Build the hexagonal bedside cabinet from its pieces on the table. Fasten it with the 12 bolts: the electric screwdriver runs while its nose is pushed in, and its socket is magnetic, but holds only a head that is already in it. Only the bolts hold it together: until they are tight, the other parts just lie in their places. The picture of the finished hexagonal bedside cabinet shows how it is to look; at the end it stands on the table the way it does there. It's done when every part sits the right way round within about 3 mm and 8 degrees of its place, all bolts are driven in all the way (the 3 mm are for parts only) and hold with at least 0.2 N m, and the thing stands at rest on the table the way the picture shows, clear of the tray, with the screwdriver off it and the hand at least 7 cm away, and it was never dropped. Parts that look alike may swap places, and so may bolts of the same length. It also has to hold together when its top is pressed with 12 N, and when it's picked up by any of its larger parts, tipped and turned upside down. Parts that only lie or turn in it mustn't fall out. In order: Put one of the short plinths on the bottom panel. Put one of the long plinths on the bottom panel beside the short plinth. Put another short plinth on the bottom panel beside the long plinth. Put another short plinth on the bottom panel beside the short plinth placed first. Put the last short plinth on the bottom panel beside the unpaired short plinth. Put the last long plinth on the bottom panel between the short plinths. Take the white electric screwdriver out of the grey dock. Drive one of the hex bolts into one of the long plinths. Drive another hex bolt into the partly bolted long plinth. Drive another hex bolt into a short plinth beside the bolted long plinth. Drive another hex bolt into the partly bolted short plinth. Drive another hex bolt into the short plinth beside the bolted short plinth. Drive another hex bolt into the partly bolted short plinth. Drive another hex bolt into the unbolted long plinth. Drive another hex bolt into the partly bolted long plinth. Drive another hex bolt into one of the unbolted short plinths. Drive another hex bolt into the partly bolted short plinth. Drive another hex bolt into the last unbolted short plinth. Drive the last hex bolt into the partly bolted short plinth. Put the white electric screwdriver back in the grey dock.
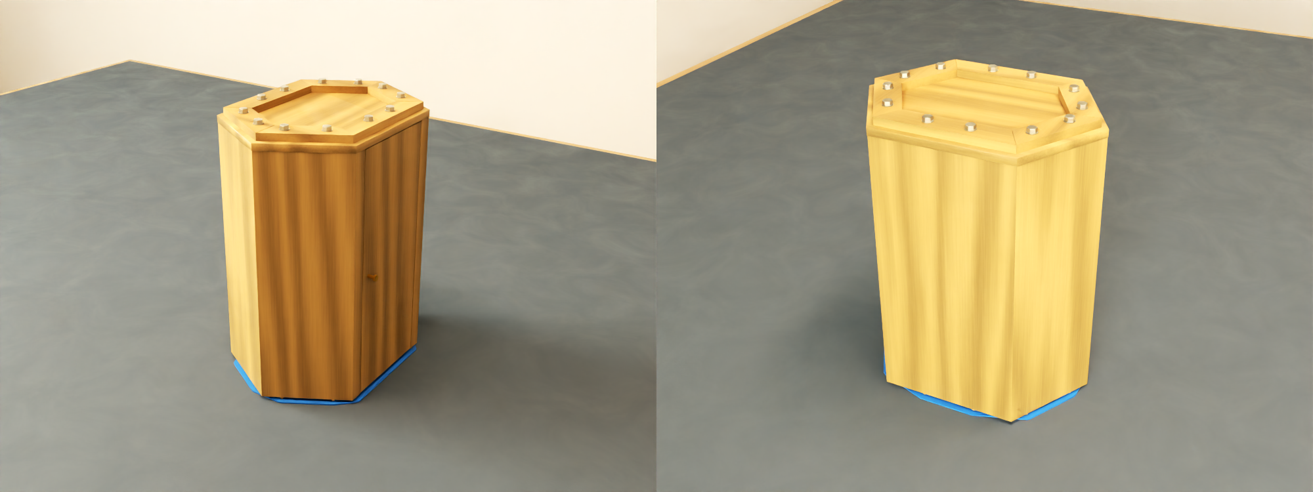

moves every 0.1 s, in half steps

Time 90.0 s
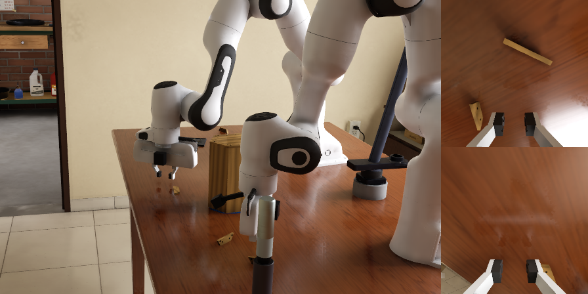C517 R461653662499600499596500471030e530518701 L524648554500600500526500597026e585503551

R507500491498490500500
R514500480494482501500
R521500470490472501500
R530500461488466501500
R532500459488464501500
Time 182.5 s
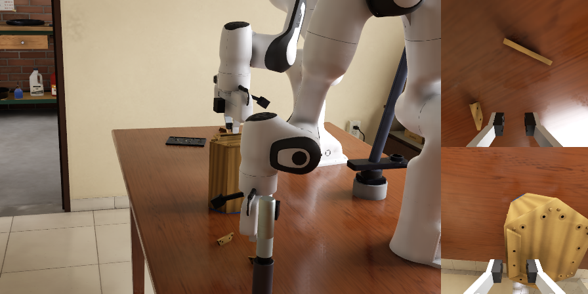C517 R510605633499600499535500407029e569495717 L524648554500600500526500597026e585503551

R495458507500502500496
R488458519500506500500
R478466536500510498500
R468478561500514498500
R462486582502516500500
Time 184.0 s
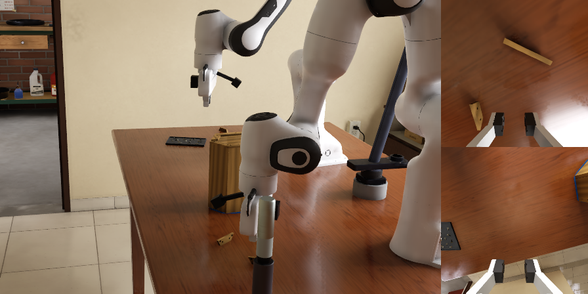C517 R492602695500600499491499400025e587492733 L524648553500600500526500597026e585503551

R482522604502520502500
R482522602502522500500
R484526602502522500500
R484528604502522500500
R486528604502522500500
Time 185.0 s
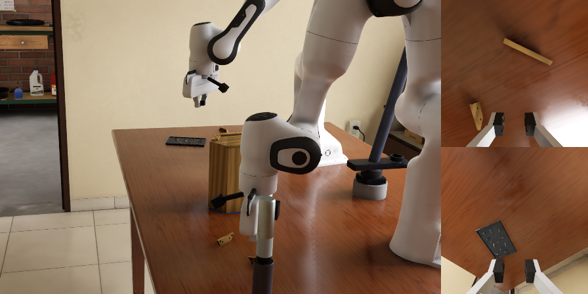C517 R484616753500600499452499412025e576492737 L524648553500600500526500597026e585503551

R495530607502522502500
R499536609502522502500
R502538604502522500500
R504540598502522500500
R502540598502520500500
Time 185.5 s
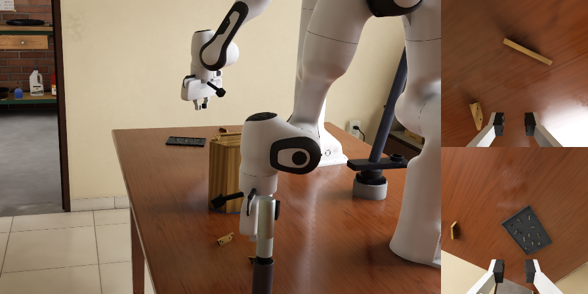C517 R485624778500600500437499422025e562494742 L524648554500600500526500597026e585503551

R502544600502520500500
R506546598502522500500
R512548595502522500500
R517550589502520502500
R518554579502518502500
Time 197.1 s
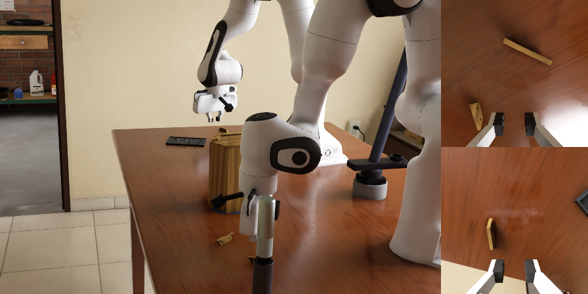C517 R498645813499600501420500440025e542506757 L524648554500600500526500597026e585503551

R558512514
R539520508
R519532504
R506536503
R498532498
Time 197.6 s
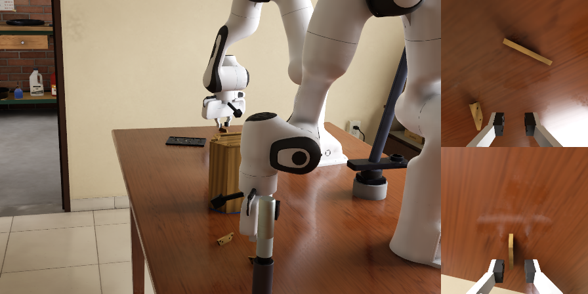C517 R507652815500600501420500440025e541508762 L524648554500600500526500597026e585503551

R496522496
R491512493
R489506491
R487500491
R491500493
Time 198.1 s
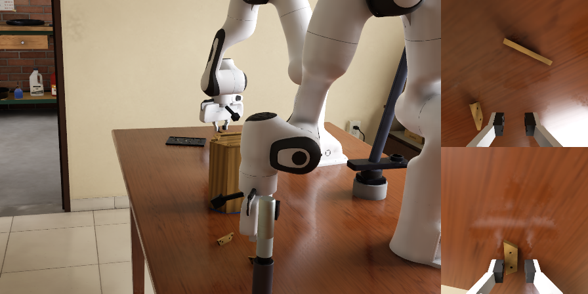C517 R504655813500600501420500440025e538510762 L524648554500600500526500597026e585503551

R496500498
R502500502
R507502505
R507502505
R505502506
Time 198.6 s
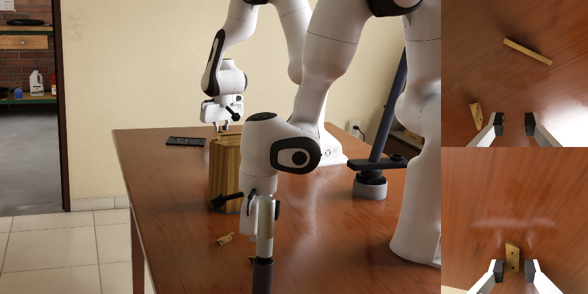C517 R505655814500600501420500440025e538510763 L524648553500600500526500597026e585503551

hold
hold
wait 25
R502502500
R502504500
R500508498500498500500
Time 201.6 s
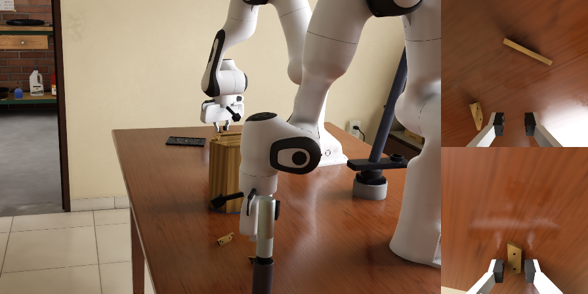C517 R506656814500600501420500440025e538510763 L524648554500600500526500597026e585503551

R500508500
R500506500
R500504502
hold
R502502500
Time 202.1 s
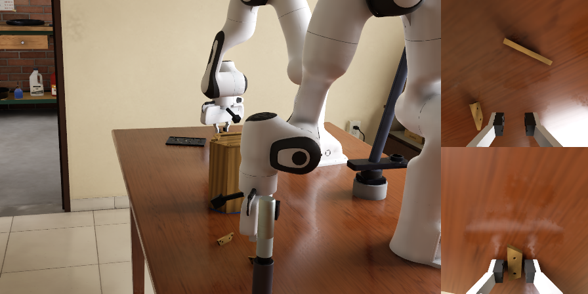C517 R506657814500600501420500439025e537511764 L524648553500600500526500597026e585503551

hold
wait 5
R500500500500500500474
hold
hold
hold
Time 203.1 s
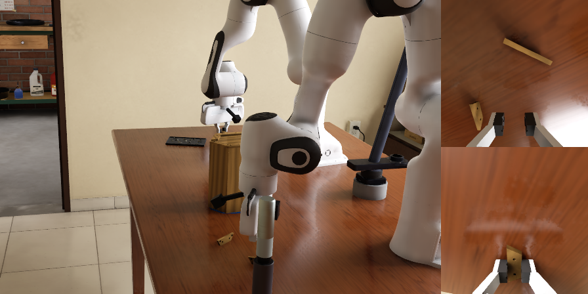C517 R506657814500600501420500439016e537511764 L524648554500600500526500597026e585503551

hold
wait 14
R500498500
R500490500
R498480498
R495466494
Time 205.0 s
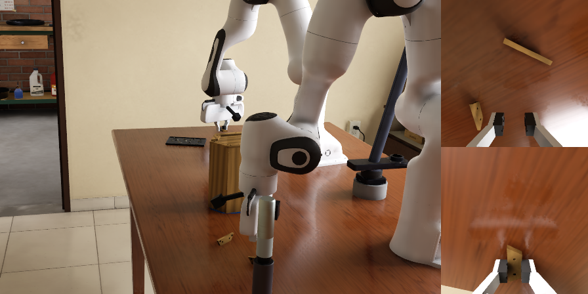C517 R505654814499600501421500439016e539510763 L524648553500600500526500597026e585503551

R491454487
R479444470
R467442453500498498500
R463444435500496498500
R464448423498494500500
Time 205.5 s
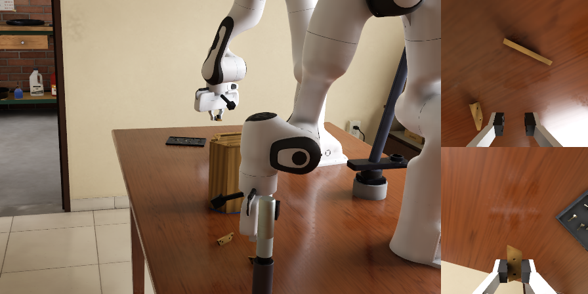C517 R499640802500600501421501438016e547501752 L524648554500600500526500597026e585503551

R465452415
R467456413498496500500
R469456409500496500500
R472456402500496500500
R476458398498496500500
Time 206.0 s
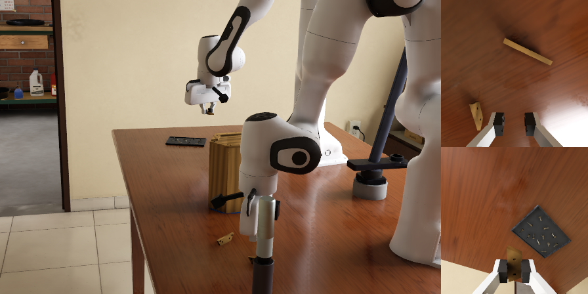C517 R490628778499600502423501436016e561495743 L524648553500600500526500597026e585503551

R482462397498494500500
R486464399498494500500
R490468400498496500500
R494470396498496498500
R497470392498496498500
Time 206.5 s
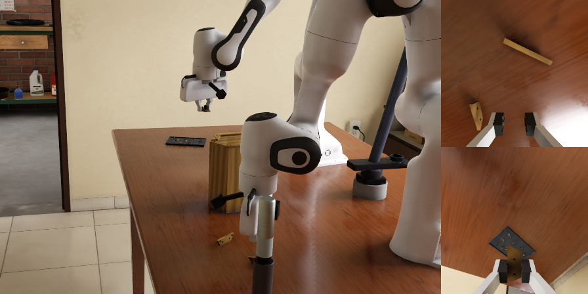C517 R488619751500600501426500433016e574492739 L524648553500600500526500597026e585503551

R499468392498494500500
R502468395
R504470395498496500500
R506470395498496500500
R510472397498494498500
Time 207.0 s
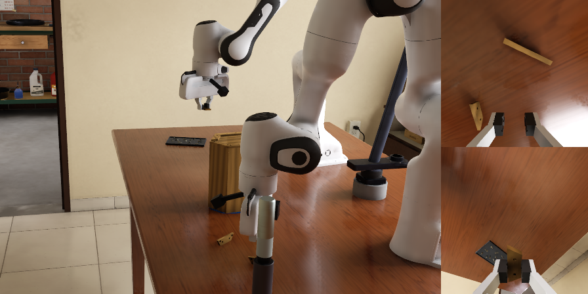C517 R489611723499600501428500431016e583492735 L524648554500600500526500597026e585503551

R516472398
R518474398498496498500
R518472396498496500500
R520474396498494500500
R520474396
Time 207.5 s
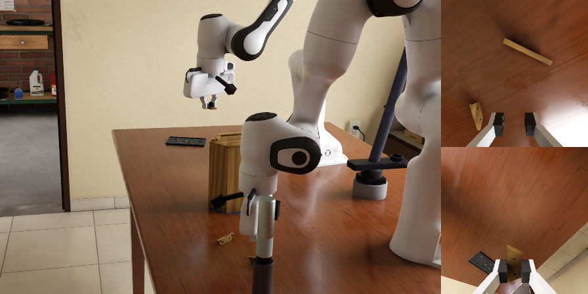C517 R494604696499600501431500428016e588492734 L524648554500600500526500597026e585503551

R522476395498496500500
R526478395498496498500
R528478395498494498500
R530480397
R536482398498496500500
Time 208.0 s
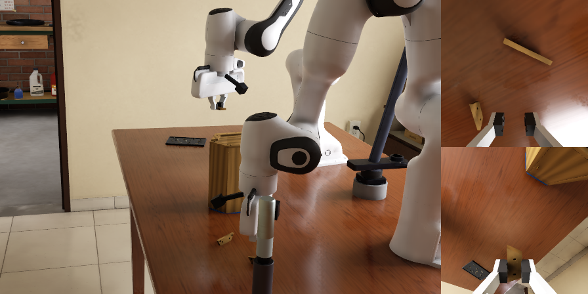C517 R501599669499600501433500426016e587492731 L524648554500600500526500597026e585503551

R542486401498496500500
R549490403498494500500
R553494406
R555494410500496498500
R558498416500496498500
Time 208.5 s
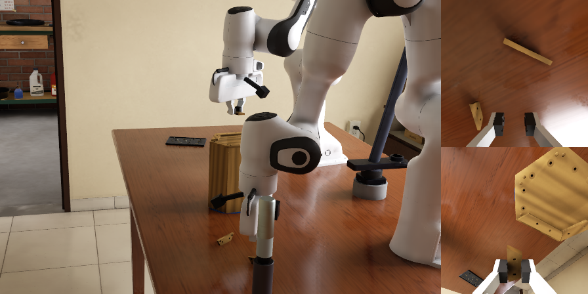C517 R514596645499600501435500424016e584492726 L524648554500600500526500597026e585503551

R557508428498496500500
R555520442498496500500
R542532462
R528536477
R513532493
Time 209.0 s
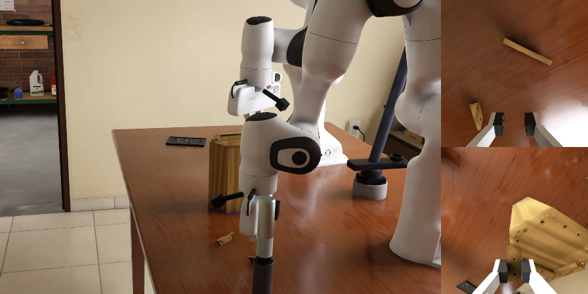C517 R526603633499600500437500423016e580493721 L524648554500600500526500597026e585503551

R504522498
R500512500
hold
hold
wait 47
R500504500
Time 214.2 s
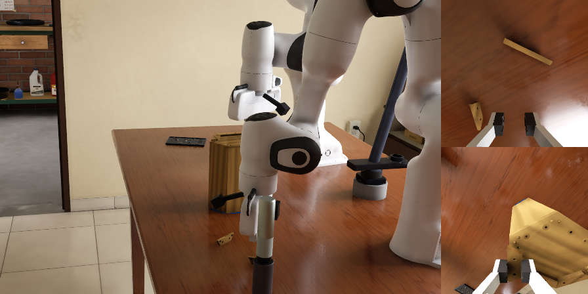C517 R526605633499600500437500423016e578493720 L524648553500600500526500597026e585503551

R500512500500504500500
R500514500
R500512498
R498508496
R496506496
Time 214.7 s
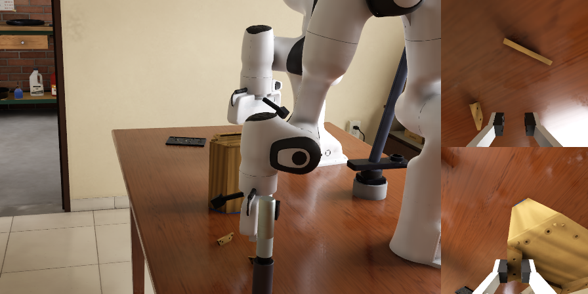C517 R526608633499600500435500424016e576493719 L524648554500600500526500597026e585503551

R496504496
R500506498
R500508498
R500510500
hold
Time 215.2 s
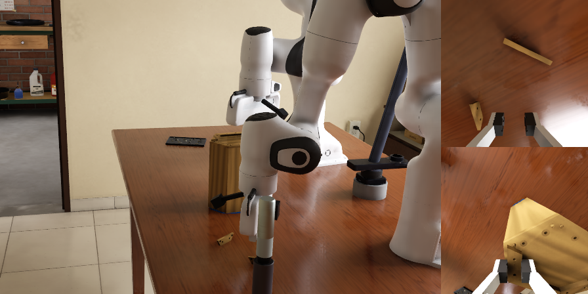C517 R525609632499600500436500424016e575494718 L524648554500600500526500597026e585503551

hold
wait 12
R502504500
R500500500500502500514
hold
hold
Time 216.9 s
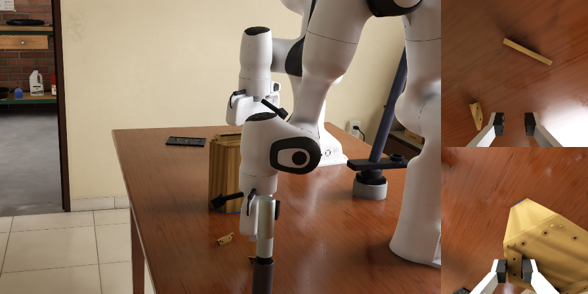C517 R525609632500600500435500424027e575494718 L524648554500600500526500597026e585503551

hold
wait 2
R500498500
R500494500
R500486500
R500472500
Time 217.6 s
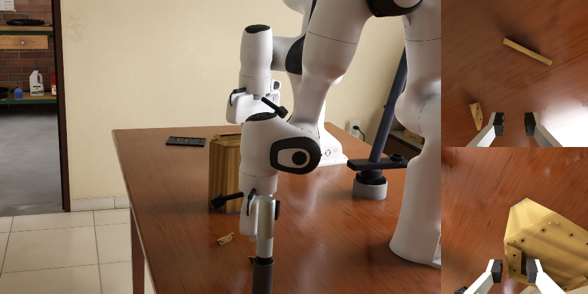C517 R525607632500600500435499424030e576494719 L524648554500600500526500597026e585503551

R498458504500500500480
R493456515500502500500
R489462529502506500500
R481474550502510500500
R473484571500512500500
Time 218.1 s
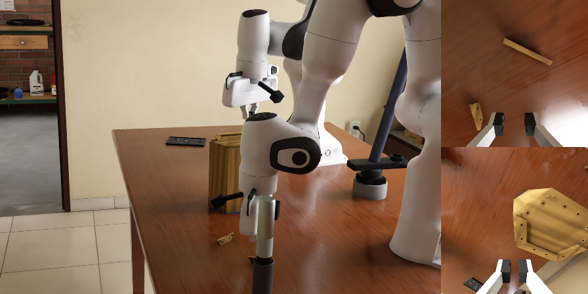C517 R522597640499600500431499427010e584493725 L524648554500600500526500597026e585503551

R469494588500514500500
R467502596500516500500
R466510602502518500500
R464518604502518500500
R464520604502518500500
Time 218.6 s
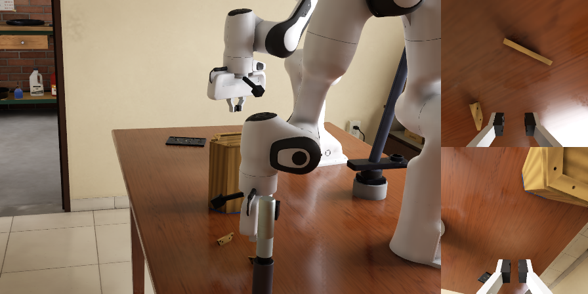C517 R513599666500600500421499438010e594493733 L524648554500600500526500597026e585503551

R466520602500518500500
R468518600500518500500
R468518598502518500500
R468520598502518502500
R468524602502518502500
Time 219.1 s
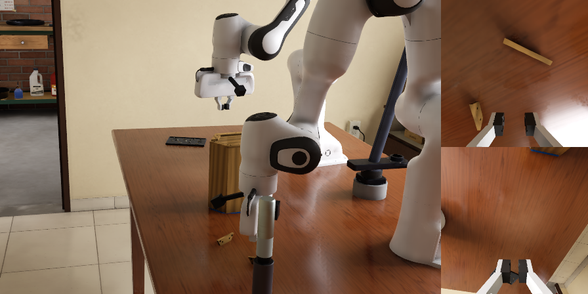C517 R505604692499600499413499452010e598494735 L524648554500600500526500597026e585503551

R466526602502518500500
R464526600502518500500
R464530600502518500500
R462532602502518502500
R460532601502518502500
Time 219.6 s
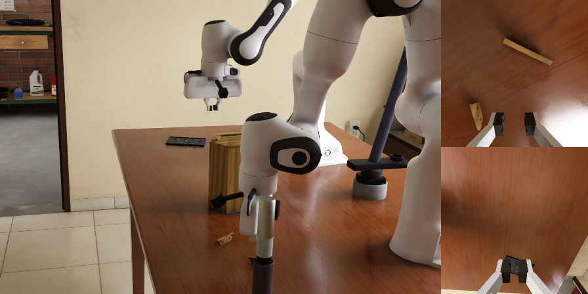C517 R495612719500600499406499466010e591493734 L524648554500600500526500597026e585503551

R461532596502518502500
R464534598502518500500
R464538602502518500500
R462538602502518502500
R464538600502518502500
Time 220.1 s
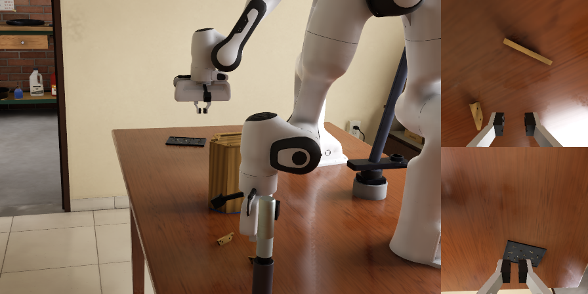C517 R487620742500600499402500480010e574492735 L524648554500600500526500597026e585503551

R464538600502520500500
R462542598502520500500
R463544596502518502500
R467546596502518502500
R469552590502518502500
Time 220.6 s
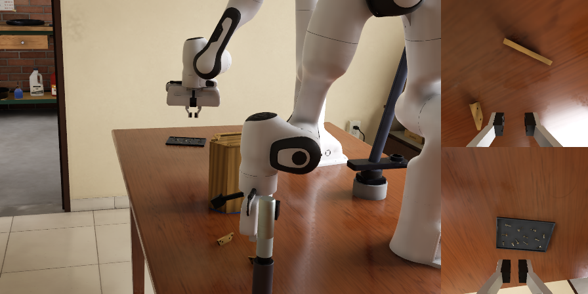C517 R478630768500600500400500497010e554497741 L524648554500600500526500597026e585503551

R470560579502516500500
R476562559502512500500
R486560538500510502500
R492550519
R497538508
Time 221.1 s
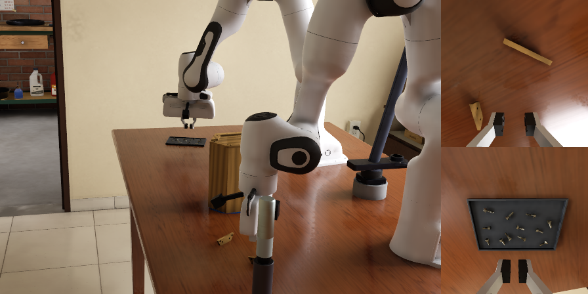C517 R473645781500600500400500507010e537506748 L524648554500600500526500597026e585503551

R496520500502500500500
R498508500
hold
hold
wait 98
L502496496
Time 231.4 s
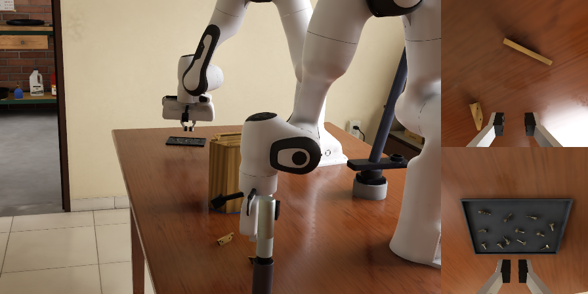C517 R472648782500600501400500507010e535508748 L524648554500600500526500597026e585503551

L501490492
L502486476
L504486457500498500500
L508492439
L511500431500498500500
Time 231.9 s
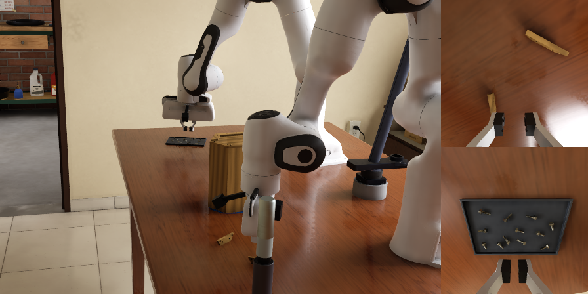C517 R472648782500600500400500507010e535508748 L525646547500600500526500597026e588502549

L512512437
L506520455
L504528476
L501534488
L499532494
